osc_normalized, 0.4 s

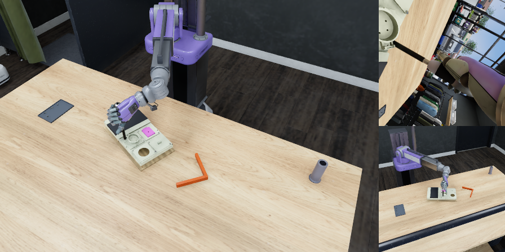R 807 191 193, 29 -91 -29, 94 32 -7, 0, tips 65 95 79, 21 43 86, 5 35 82, -11 34 78, -28 40 74. Base. Camera 1425 892 1021, -62 -33 -71, -48 88 1

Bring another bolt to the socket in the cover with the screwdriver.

[-0.035, -0.016, -0.003, 0.000, 0.000, 0.000, 1.00, 0.000, 0.000, 0.000, 0.000, 0.000, 0.000, 0.000, 0.000, 0.000, 0.000, 0.000, 0.000, 0.000, 0.000, 0.000, 0.000, 0.000, 0.000]
